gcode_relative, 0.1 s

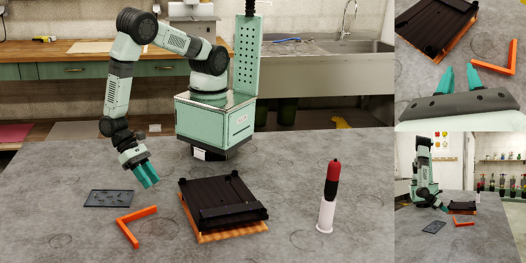R 416 61 71, -2 71 -70, 98 14 12, 32. Camera 1141 840 712, -71 -58 -40, -63 78 0

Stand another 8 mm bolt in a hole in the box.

G91 G1 X7.4 Y-20.1 Z-4.1 A2.4 B1.5 C-5.5 S32.0
